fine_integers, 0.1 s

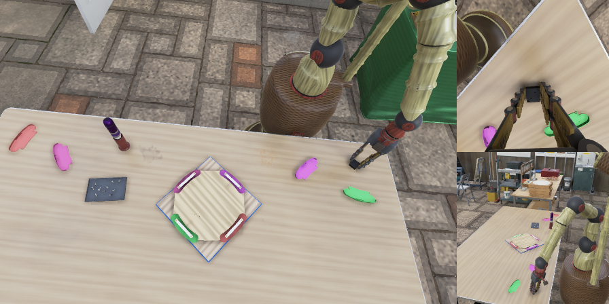R 362 243 25, 14 -12 -98, 65 76 0, 33. Base. Camera 851 -392 959, -45 4 -89, -7 99 8
36163,24318,2538,10202,27799,-982,3251,0,0,0

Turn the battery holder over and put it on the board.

36234,24308,2772,10202,27799,-979,2181,-2,0,0
